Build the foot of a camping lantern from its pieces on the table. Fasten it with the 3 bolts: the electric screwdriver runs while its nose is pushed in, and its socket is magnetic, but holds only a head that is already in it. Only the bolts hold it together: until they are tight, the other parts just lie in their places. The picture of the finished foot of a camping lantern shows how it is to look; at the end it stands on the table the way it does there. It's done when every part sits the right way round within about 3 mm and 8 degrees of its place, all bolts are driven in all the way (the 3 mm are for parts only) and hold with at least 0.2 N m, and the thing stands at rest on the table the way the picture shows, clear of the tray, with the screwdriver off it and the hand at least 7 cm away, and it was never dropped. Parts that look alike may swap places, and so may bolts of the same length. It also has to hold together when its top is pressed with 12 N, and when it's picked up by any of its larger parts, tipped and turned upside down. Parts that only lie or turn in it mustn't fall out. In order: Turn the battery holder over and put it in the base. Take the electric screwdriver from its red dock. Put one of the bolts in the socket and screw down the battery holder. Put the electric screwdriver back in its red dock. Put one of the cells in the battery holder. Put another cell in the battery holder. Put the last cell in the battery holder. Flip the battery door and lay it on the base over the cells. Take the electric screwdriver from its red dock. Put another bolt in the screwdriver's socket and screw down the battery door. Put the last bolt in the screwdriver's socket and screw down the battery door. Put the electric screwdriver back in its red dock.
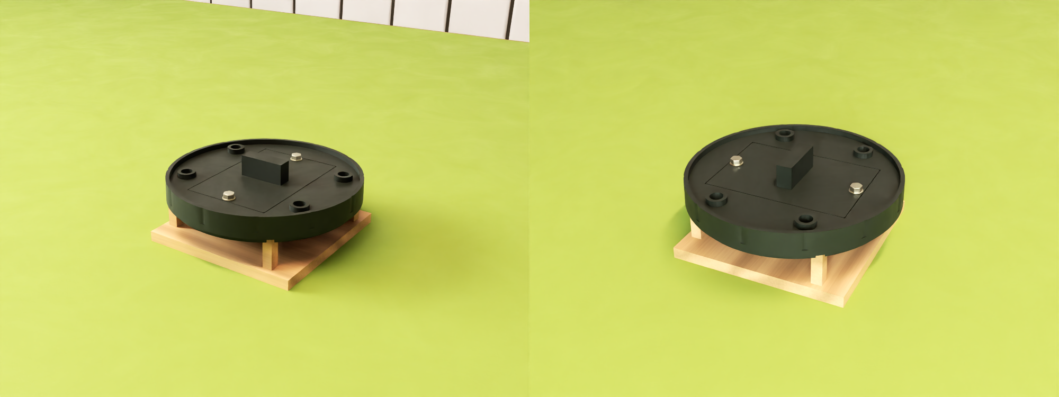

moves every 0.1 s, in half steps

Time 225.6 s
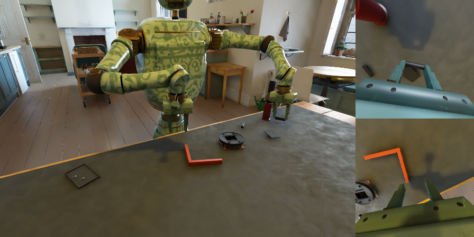C524 R495595433499600500401499488051e423544434 L623604481503599490562490422048e624522554

R490498499 L429500464504562500500
L429498466504562500500
L431500466502562498500
L433500466502562498500
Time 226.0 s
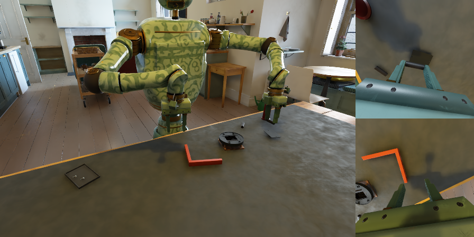C524 R494595432499600500401499488051e422543434 L608605473500600492520492402048e623524545

L431498466502562500500e486502449
Re500506504 L427498465500562500500
L427498465500562500500
L427498467500562500500
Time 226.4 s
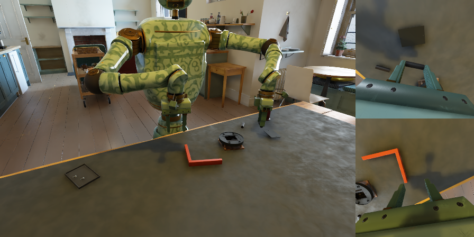C524 R494595432499600500401499488051e422544434 L592605466497600494473493404048e619525533

L429494466500562502500
L430494468498562502500
L428496471498562500500
L430498470498560500500
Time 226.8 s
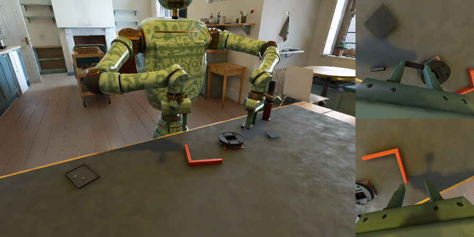C524 R494595432499600500401499488051e422544434 L579604460494600495437493423048e614527522

L434502470496560502500
L434506472496558502500e468510456
L439510475496554502500
L445512479496548502500
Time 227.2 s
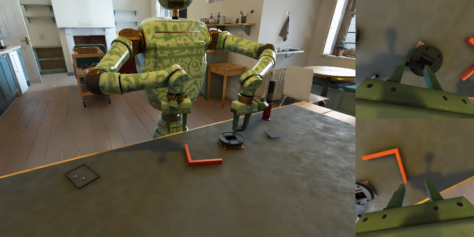C524 R494595432499600500401499488051e422544434 L563605453491600497408491462048e606530513

L456514483496540502500
L468514486496530502500
L481510492498520500500
L492504497500510500500
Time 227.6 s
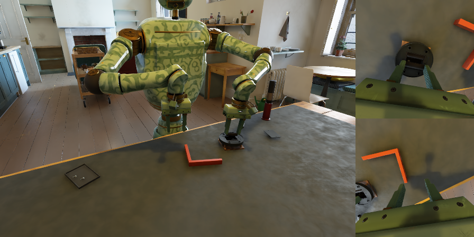C524 R494595432499600500401499488051e422544434 L556608450489599498402489485048e602534508

L496502499500504500500
L498500500
hold
hold
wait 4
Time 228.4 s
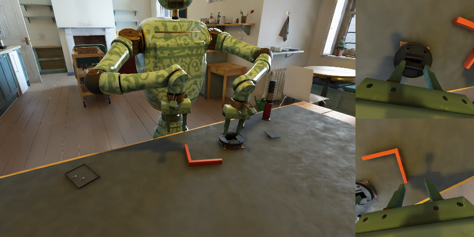C524 R494595432499600500401499488051e422544434 L555608450489599498401489487048e601534508

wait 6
L500500502
L500504502
L500508502
L500510500
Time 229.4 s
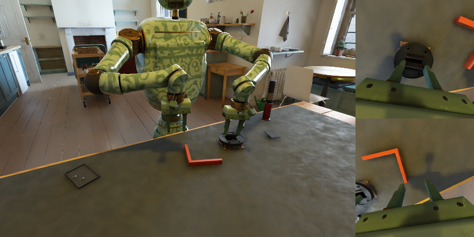C524 R494595432499600500401499488051e422544434 L556610450489599498401489487048e601535508

L500508500
L500506500
L500506500
L500504502
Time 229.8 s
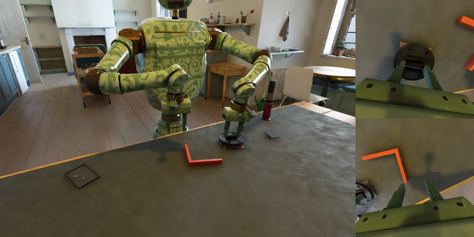C524 R494595432499600500401499488051e422544434 L556611450489599498401489487048e601536508

L502500502
L502500502
L502500500
L502500500500500496500
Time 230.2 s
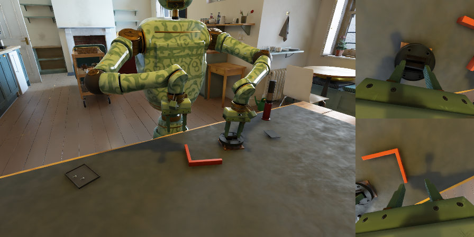C524 R494595432499600500401499488051e422544434 L556612450489599498401489487048e601536508

L500500500501500492500
L500502502501500490500
L500504502501500490500
L500504500501500490500
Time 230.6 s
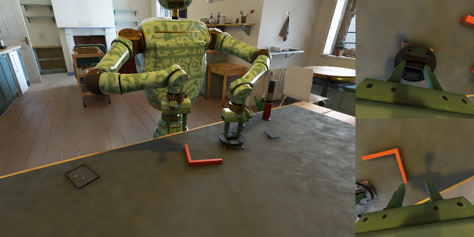C524 R494595432499600500401499488051e422544434 L556612450497600498401496487048e599535506

L500504500501500490500
L500504500501500492500
L500502502
L500502502
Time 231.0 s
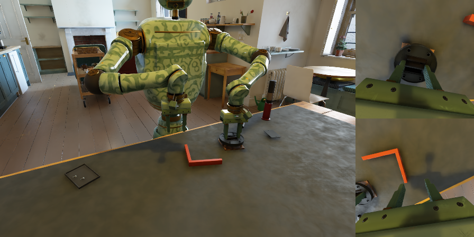C524 R494595432499600500401499488051e422544434 L556613450501600499401501487048e597535504

hold
hold
L500500500
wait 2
L500500502500500500514
L500500502500500500504
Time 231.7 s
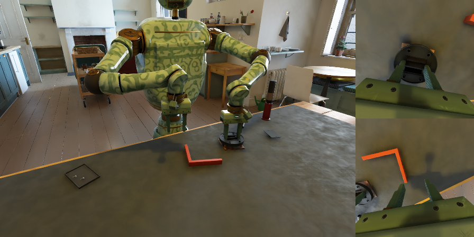C524 R494595432499600500401499488051e422544434 L556614450501600499401501487053e597535505

hold
hold
hold
hold
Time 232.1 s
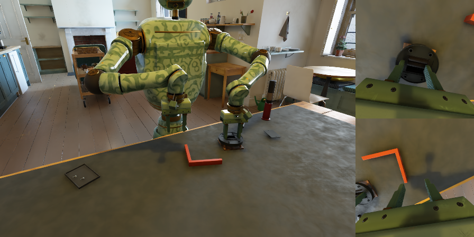C524 R494595432499600500401499488051e422544434 L556614450501600499401501487052e597535505

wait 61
L498500500
L498498500
L498494500
L500490500
L502488504500498500500
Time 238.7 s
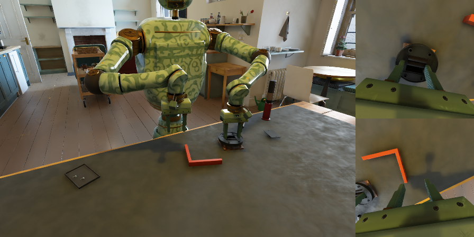C524 R494595432499600500401499488051e422544434 L556613450501600499401501487052e598535505

L505486511500492500528
L513484525500486500500
L521484540500476500500
L527486557500466500500
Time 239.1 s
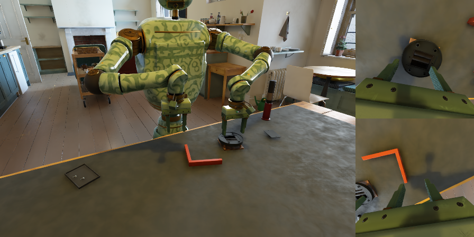C524 R494595432499600500401499488051e422544434 L559610455501600499403501476080e602532508

L537488572500458500500
L545492583500452500500
L547496589502450500500
L549500589502450500500
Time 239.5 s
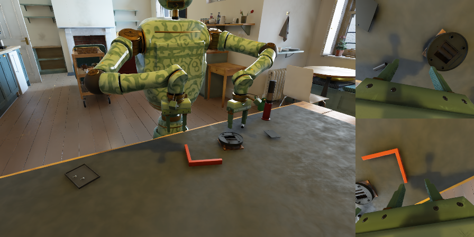C524 R494595432499600500401499488051e422544434 L566608469502600498414501449080e613529522

L547504585502450500500
L540510582502452502500
L533516572500456502500
L530524563500460500500
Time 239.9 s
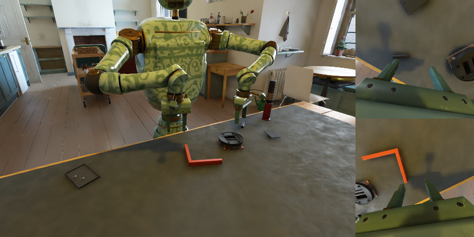C524 R494595432499600500401499488051e422544434 L576610488501600499441500419080e621528540

L524526549502466500500
L519522536502474500500e506500530
L513518525500482500500
L510512513500490498500
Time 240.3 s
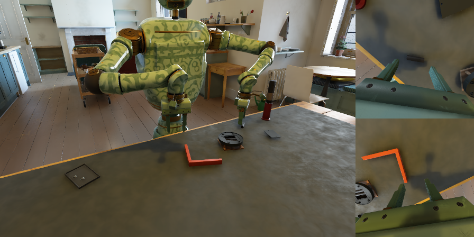C524 R494595432499600500401499488051e422544434 L581615496501600500459500409080e622529548

L505506507500494500500
hold
L500500502
hold
hold
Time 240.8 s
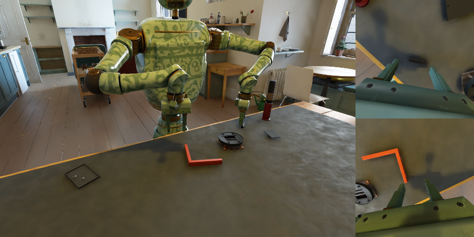C524 R494595432499600500401499488051e422544434 L581616497501600500461500408080e622529549

hold
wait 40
L500500500500500500460
L500500498500500500460
L500500498500500500460
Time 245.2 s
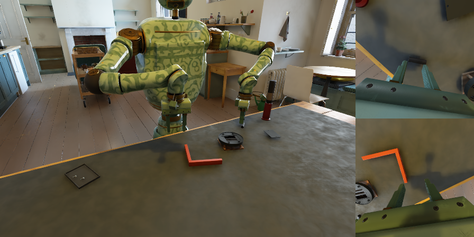C524 R494595432499600500401499488051e422544434 L581616497501600500461500408025e622529549

L500502498500498500478
L500502496
L500502496
L498502496
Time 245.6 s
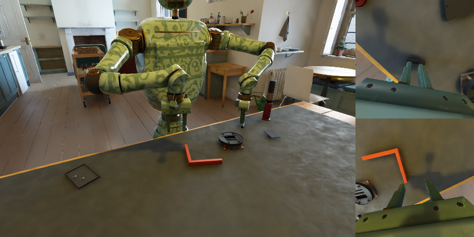C524 R494595432499600500401499488051e422544434 L581616496501600500462500408018e622529548

L498504496
L500504496500498498500
L500506498
L500508500
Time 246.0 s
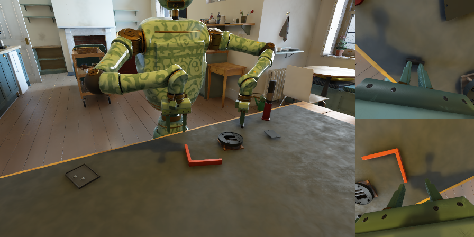C524 R494595432499600500401499488051e422544434 L581618495502600500463501407018e622530546

L500508502
L504506500
L508504497
L514504496
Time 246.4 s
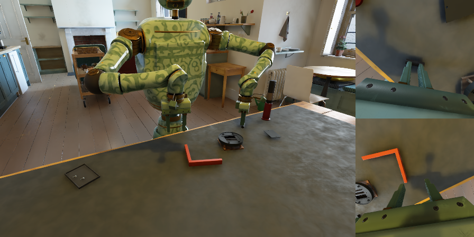C524 R494595432499600500401499488051e422544434 L582618495502600500463501407018e622530546

L518504496
L520504496
L520502496
L518502496
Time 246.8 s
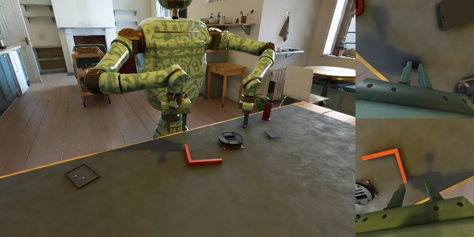C524 R494595432499600500401499488051e422544434 L586618493502600500463500407018e622530547

L514502496
L510502499
L504498501
L500494504
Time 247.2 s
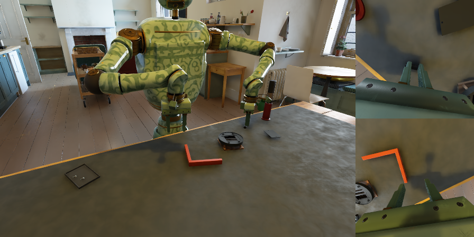C524 R494595432499600500401499488051e422544434 L588618493502600500463501407018e622530548

L497492504
L495492505
L495492507
L493492509500500500540
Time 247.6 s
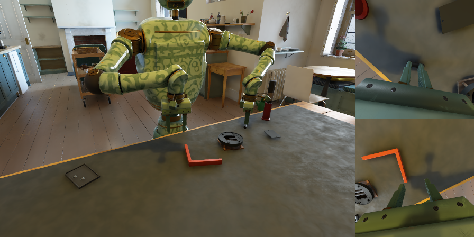C524 R494595432499600500401499488051e422544434 L587617494502600500463501407021e622529549

L493492509500500500540
L491492507500500500540
L493494507500500500522
L495496507
